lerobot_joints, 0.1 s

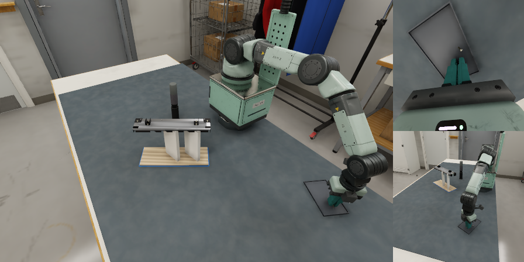R joints -93 79 -18 53 26 55 27, 43 591 777, -5 -6 -100, -72 69 0, 6. Camera 703 676 1482, -42 -64 -65, -84 55 0
{"j1.pos": -92.9, "j2.pos": 78.8, "j3.pos": -18.3, "j4.pos": 52.9, "j5.pos": 25.5, "j6.pos": 55.0, "j7.pos": 26.6, "grip.pos": 7}

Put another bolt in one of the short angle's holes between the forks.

{"j1.pos": -92.3, "j2.pos": 75.4, "j3.pos": -17.8, "j4.pos": 57.2, "j5.pos": 26.1, "j6.pos": 54.5, "j7.pos": 26.2, "grip.pos": 0}
